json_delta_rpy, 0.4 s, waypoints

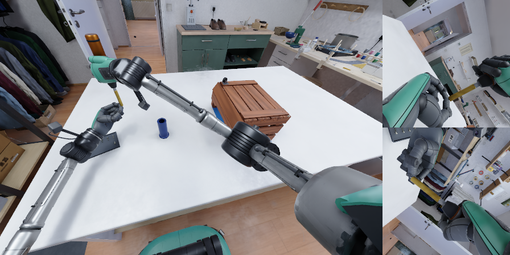R 682 136 1038, 99 1 -14, -3 99 -15, 0, tips 35 64 102, 20 38 67, 6 36 67, -9 33 63, -22 31 60. L 619 133 912, 26 -94 24, -96 -26 4, 0, tips 17 -40 107, 19 -52 108, 6 -45 63, -10 -43 56, -22 -42 51. Base. Head -14 37. Camera 162 -20 1244, 65 -19 -74, -23 -97 4

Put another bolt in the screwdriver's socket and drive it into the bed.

{"right": {"position": {"x": 0.0, "y": -0.4, "z": -2.5}, "rotation": {"roll": 0.3, "pitch": -0.6, "yaw": -0.1}, "thumb": {"thumb_x": -0.5, "thumb_y": 0.8, "thumb_z": -0.2}, "index": {"index_x": 0.8, "index_y": 8.0, "index_z": -10.1}, "middle": {"middle_x": -0.2, "middle_y": 9.7, "middle_z": -7.6}, "ring": {"ring_x": -1.1, "ring_y": 10.9, "ring_z": -8.1}, "little": {"little_x": 0.0, "little_y": 9.0, "little_z": -11.0}}, "left": {"position": {"x": 2.3, "y": -0.8, "z": -7.6}, "rotation": {"roll": -0.5, "pitch": 0.1, "yaw": 0.0}, "thumb": {"thumb_x": 0.1, "thumb_y": 3.3, "thumb_z": 0.0}, "index": {"index_x": 0.2, "index_y": -3.2, "index_z": -0.1}, "middle": {"middle_x": 0.0, "middle_y": -0.1, "middle_z": 0.0}, "ring": {"ring_x": -0.1, "ring_y": 0.4, "ring_z": 0.8}, "little": {"little_x": 1.0, "little_y": 0.4, "little_z": 0.7}}, "base": {"forward": 0.0, "left": 0.1, "turn_left": 0.0}}
